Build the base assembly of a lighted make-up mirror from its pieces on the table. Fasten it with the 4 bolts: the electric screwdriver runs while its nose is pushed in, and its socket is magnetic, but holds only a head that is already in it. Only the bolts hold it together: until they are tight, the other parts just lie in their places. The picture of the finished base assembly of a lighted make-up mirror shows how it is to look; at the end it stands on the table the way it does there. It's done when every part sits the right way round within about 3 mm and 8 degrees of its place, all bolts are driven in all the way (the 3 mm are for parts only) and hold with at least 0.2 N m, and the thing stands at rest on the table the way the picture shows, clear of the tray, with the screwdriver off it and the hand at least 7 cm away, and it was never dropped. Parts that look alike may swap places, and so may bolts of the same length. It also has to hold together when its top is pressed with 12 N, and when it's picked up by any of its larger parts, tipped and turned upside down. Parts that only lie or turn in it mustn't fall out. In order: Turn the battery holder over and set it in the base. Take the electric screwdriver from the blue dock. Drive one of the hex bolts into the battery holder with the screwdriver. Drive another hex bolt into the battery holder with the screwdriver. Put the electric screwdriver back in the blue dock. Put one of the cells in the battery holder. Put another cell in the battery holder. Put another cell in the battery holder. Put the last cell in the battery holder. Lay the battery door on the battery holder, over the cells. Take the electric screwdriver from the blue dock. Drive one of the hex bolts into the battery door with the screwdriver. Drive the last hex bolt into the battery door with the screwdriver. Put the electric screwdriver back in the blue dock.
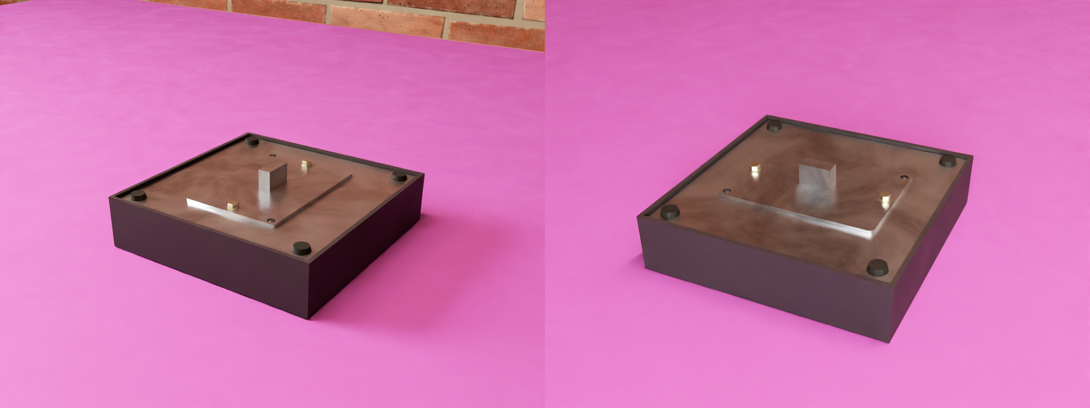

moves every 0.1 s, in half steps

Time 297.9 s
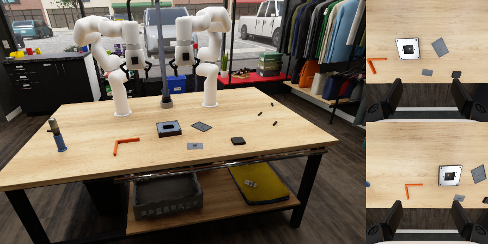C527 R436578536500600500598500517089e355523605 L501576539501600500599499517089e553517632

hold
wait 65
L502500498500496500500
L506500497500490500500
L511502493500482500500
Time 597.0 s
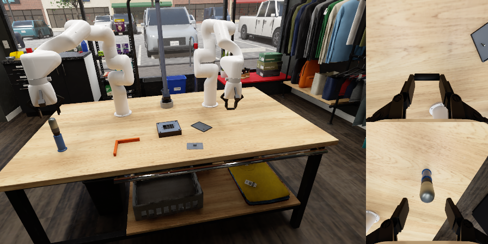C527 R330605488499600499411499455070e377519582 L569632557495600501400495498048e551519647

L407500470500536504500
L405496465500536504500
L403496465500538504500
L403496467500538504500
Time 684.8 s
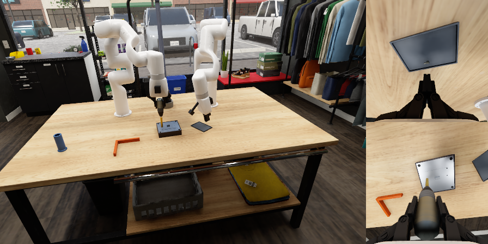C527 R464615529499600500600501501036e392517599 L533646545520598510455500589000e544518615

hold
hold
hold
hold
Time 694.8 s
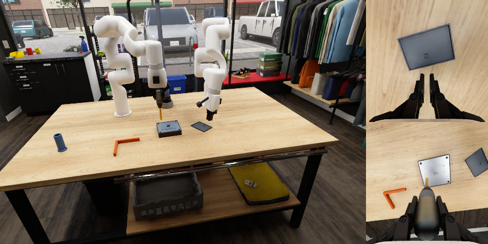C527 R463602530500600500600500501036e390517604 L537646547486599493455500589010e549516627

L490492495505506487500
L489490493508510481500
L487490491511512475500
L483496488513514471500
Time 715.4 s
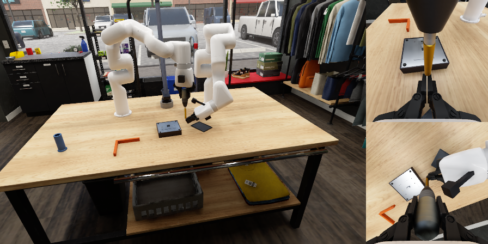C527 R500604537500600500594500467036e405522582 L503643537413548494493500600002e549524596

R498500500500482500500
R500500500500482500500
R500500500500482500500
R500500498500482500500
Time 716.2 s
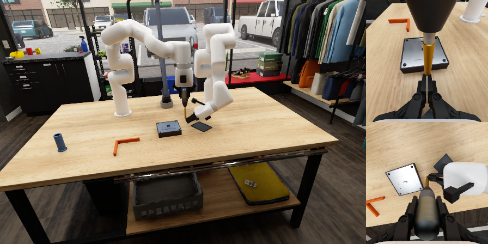C527 R500604537500600500600500493036e404522581 L503643537413548494493500600002e549524596

R500500500500498500500
hold
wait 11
R502500498
R502500498500494500500
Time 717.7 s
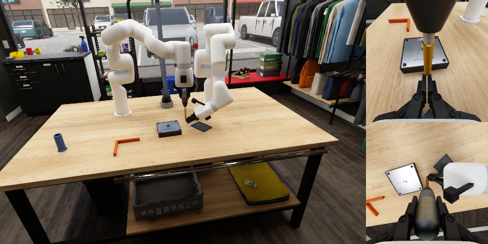C527 R500604537500600500600500494036e404522581 L503643537413548494493500600002e549524596

R500498500500486500500
R500498502500482498500
R500500500500482498500
R500500500500482500500
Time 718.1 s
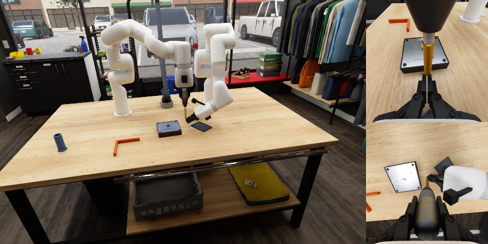C527 R500604537500600500600500507036e404522581 L504643537413548494493500600002e549524596

R500498498500482500500
R500498498500482500500
R502500498500482500500
R502500500498482500500
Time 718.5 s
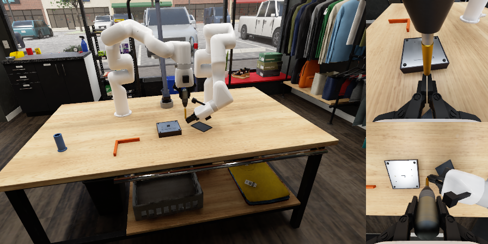C527 R500605537499600500598501521036e404522580 L504643537413548494493500600002e549524596

R502498500500482498500
R502498500500482498500
R502498502500482498500
R502500502500482498500
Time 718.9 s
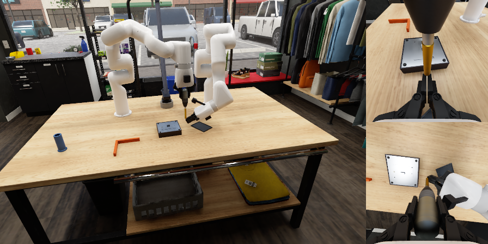C527 R500604537499600500594501534036e404522580 L504643537413548494493500600002e549524596

R500500500500482498500
R500500500500488498500
hold
hold
hold
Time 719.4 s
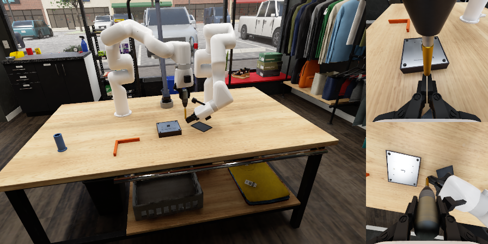C527 R500605537499600499591501541036e404522580 L504643537413548494493500600002e549524596

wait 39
L498502500500500500514
L498502500500500500504
hold
hold
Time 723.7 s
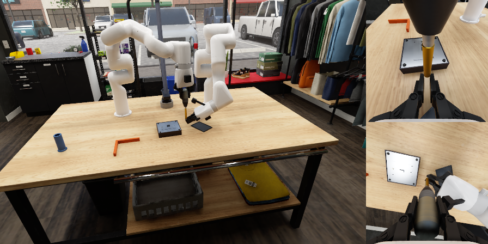C527 R500605537500600500591500541036e404522580 L503644537412548494493500600011e549524596

hold
hold
hold
hold
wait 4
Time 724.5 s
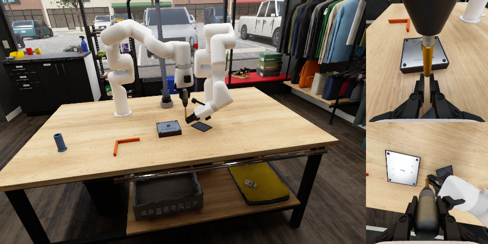C527 R500605537500600500591500541036e404522580 L503643537413548494493500600010e549524596

hold
R500496500
R500482500
R496470498500502500500
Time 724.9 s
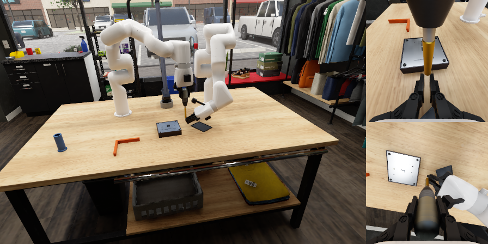C527 R500603537500600500591500540036e404522581 L503643537413548494493500600010e549524596

R482476496500512500500
R462492494500524500500
R455500491500532500500
R453498491500536500500
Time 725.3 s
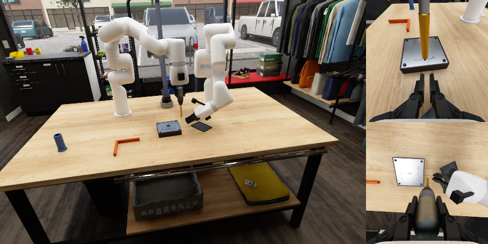C527 R492601536500600500597500522036e400519586 L503643537413548494493500600010e549524596

R454502493502534500500
R457506491500530500500
R468516495500522500500
R480526498500514500500
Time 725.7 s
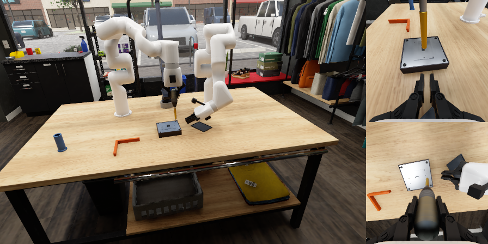C527 R484604534501600500600499503036e397518592 L503643537413548494493500600010e549524596

R488534497
R496532498
R500518500
hold
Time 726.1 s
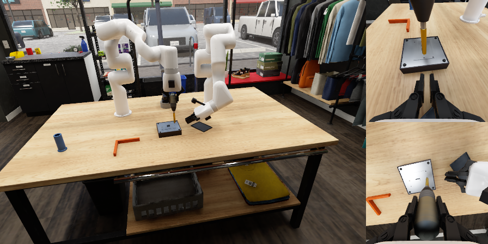C527 R483609534500600500600500501036e397518591 L503644537413548494493500600010e549524596

hold
hold
hold
hold
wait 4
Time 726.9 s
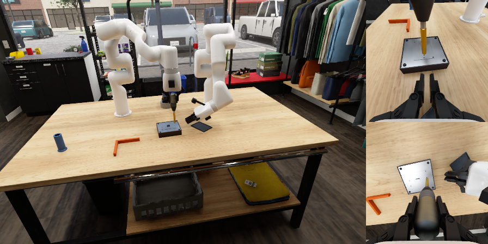C527 R483609534500600500600500501036e397518591 L503643537413548494493500600010e549524596

hold
hold
hold
hold
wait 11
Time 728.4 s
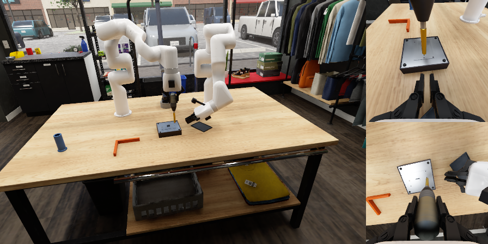C527 R483609534500600500600500501036e397518591 L503643537413548494493500600010e549524596

hold
hold
hold
hold
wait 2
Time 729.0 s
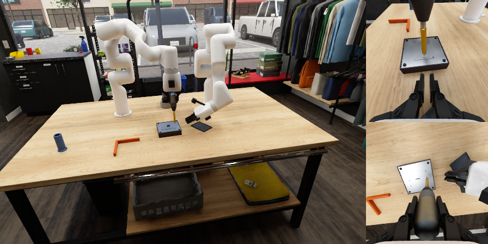C527 R483609534500600500600500501036e397518591 L503643537413548494493500600010e549524596

hold
hold
hold
hold
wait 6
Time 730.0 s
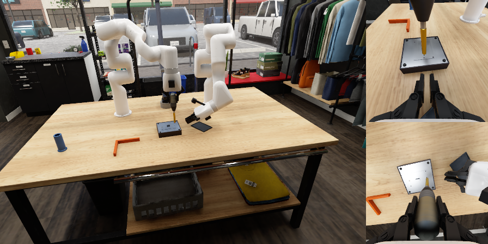C527 R483609534500600500600500501036e397518591 L503643537413548494493500600010e549524596

hold
hold
hold
hold
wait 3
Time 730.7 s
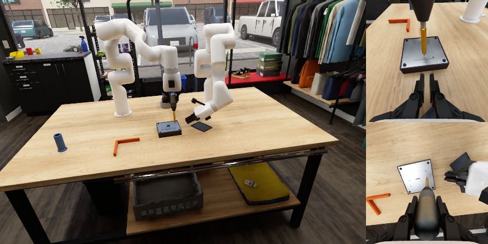C527 R483609534500600500600500501036e397518591 L503643537413548494493500600010e549524596

hold
hold
hold
hold
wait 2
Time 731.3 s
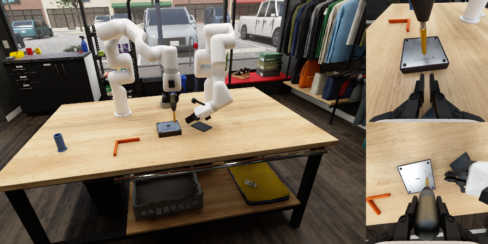C527 R483609534500600500600500501036e397518591 L503643537413548494493500600010e549524596

hold
hold
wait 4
R500500500
R500504500
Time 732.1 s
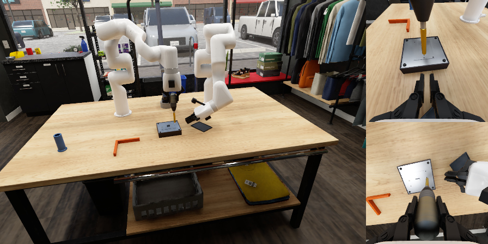C527 R483609534500600500600500501036e397518591 L503643537413548494493500600010e549524596

R498508500
R498510500
R498510500
R500510500
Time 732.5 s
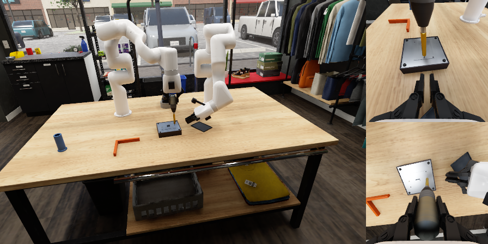C527 R483612534500600500600500501036e397518590 L503643537413548494493500600010e549524596

R500508500
R500508502
R502508502
hold
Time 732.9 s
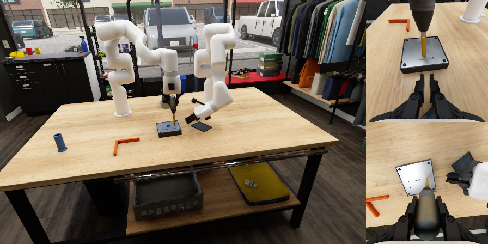C527 R483613534500600499600500501036e398518590 L503643537413548494493500600010e549524596

R500498500
hold
hold
hold
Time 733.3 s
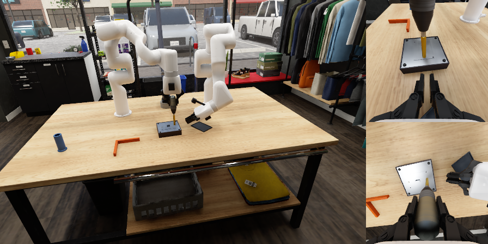C527 R483613534500600500600500501036e397518590 L503643537413548494493500600010e549524596

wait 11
L500500500500500500510
R500500502 L512496503
R500504502 L529490507500500500526
R500508502 L547486507
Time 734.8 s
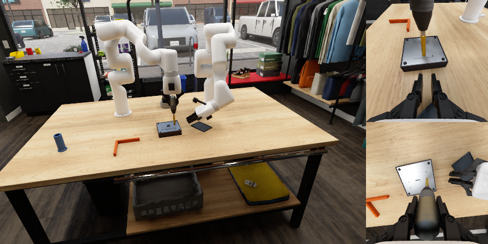C527 R483613534500600499600500501036e397518590 L506642537413548494493500600021e549523597

R500512500 L559484509500500500530
R500514502 L569482510
R500512502 L569484512500502500521
L561486509
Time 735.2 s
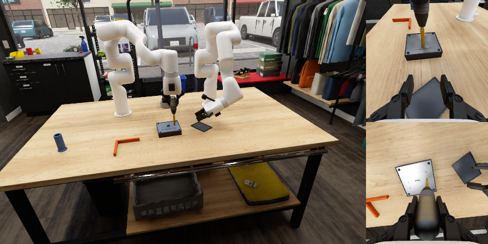C527 R483614534500600499600500501036e398518589 L520639540413548493492500600057e553522601

L546490505
L528494503
R498510500
R498510500
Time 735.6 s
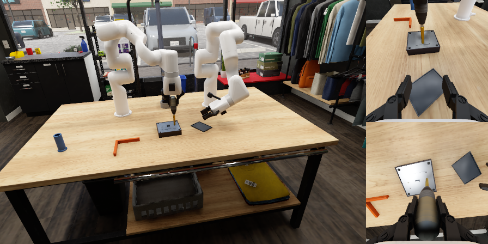C527 R483614534500600499600500501036e398518589 L527637540413548494493500600060e555522602

hold
hold
R500512502
hold
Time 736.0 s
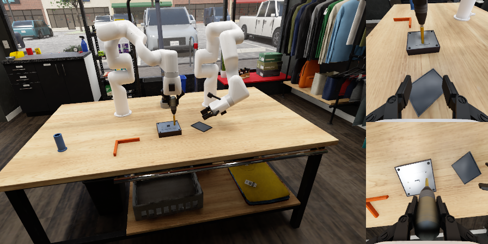C527 R483614534500600500600500501036e398518589 L527637540413548494493500600060e555522602

hold
hold
R498512500
hold
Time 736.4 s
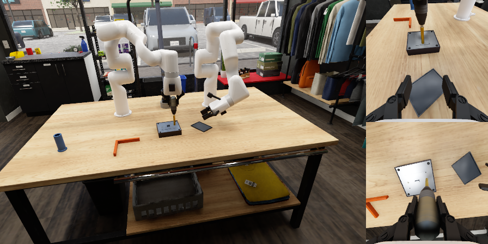C527 R483615534500600500600500501036e398519589 L527637540413548494493500600060e555522602

hold
hold
hold
hold
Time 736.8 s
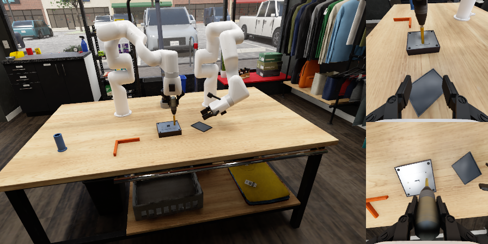C527 R483615534500600500600500501036e398519588 L527637540413548494493500600060e555522602

hold
R498512500
hold
hold
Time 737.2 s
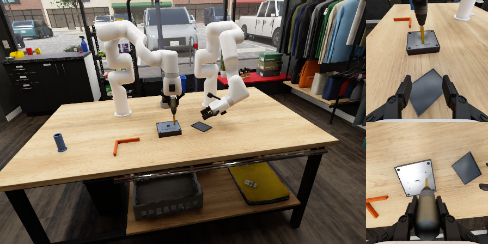C527 R483615534500600500600500501036e398519588 L527637540413548494493500600060e555522602

hold
R498510502
hold
hold
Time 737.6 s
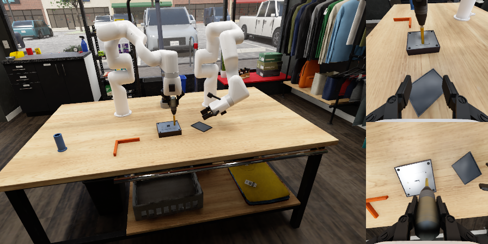C527 R483615534500600500600500501036e398519588 L527637540413548494493500600060e555522602

hold
hold
hold
hold
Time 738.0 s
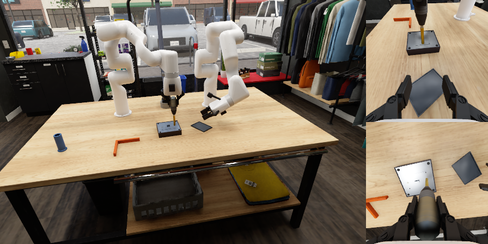C527 R483615534500600500600500501036e398519588 L527637540413548494493500600060e555522602

hold
hold
hold
hold
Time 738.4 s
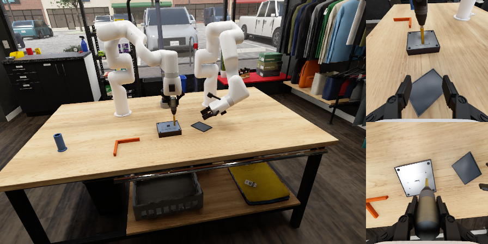C527 R483615534500600500600500501036e398519588 L527637540413548494493500600060e555522602

hold
hold
hold
hold
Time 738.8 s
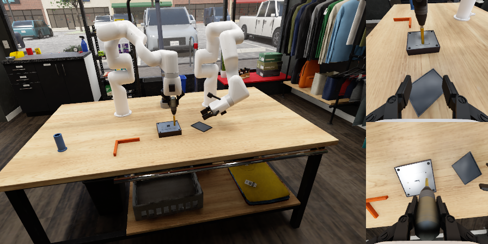C527 R483615534500600500600500502036e398519588 L527637540413548494493500600060e555522602

hold
hold
hold
hold
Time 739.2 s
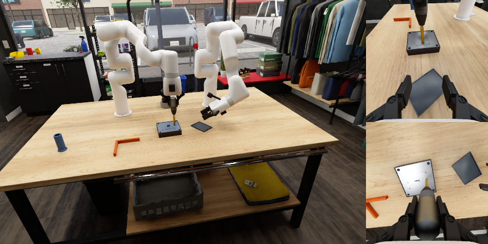C527 R483615534500600500600500501036e398519588 L527637540413548494493500600060e555522602

hold
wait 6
R498506502
R498490502
R498472502
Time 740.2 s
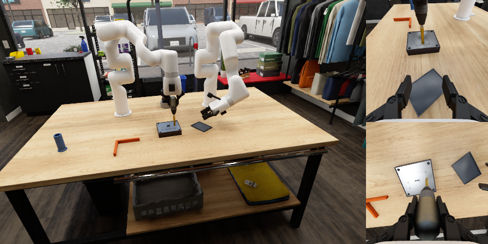C527 R483614534500600500600500501036e398518589 L527637540413548494493500600060e555522602

R500454500
R501438494500502500500
R491434491500506500500
R477434487500510500500
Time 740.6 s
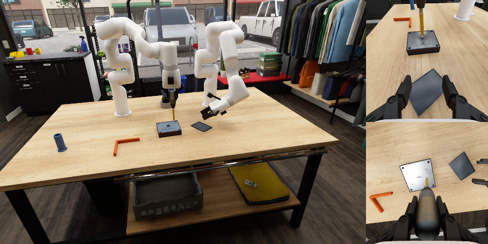C527 R482603533501600500600499499036e396518593 L527637540413548494493500600060e555522602

R453434485500516500500
R430440480502522500500
R410450474502524500500
R398462473502524502500
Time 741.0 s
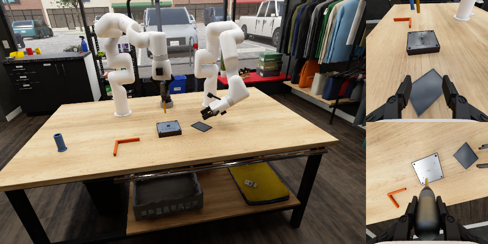C527 R468590529501600500599499484036e391517603 L527637540413548494493500600060e555522602

R396468473500524500500
R392474472500524500500
R399484471500524502500
R397486465500526502500
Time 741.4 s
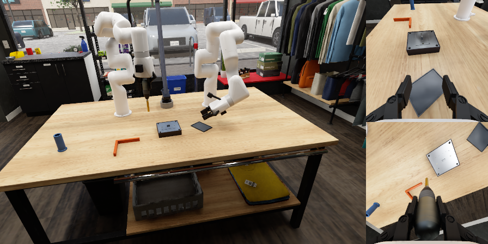C527 R445585523500600500594499467036e387517613 L527637540413548494493500600060e555522602

R397490465500524500500
R395494466500522500500
R394496472500524500500
R392496476500524502500
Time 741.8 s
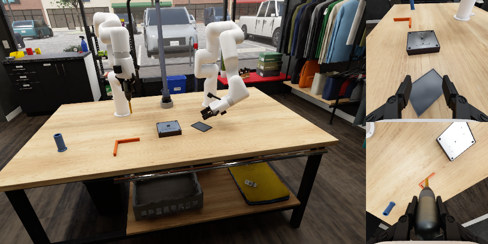C527 R422584516501600500587499450036e386518616 L527637540413548494493500600060e555522602

R392494474500524502500e508502505
R398494473500522500500
R395498466500524500500
R395502464500524500500
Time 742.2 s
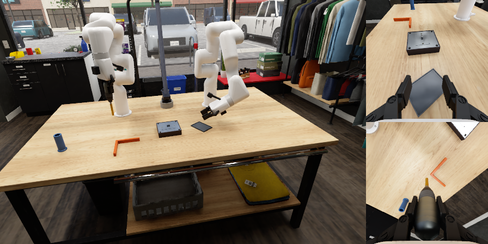C527 R399583509501600500576499436036e387518615 L527637540413548494493500600060e555522602

R395504466500524502500
R395500466500524502500
R399500469500524500500
R397502471500524500500
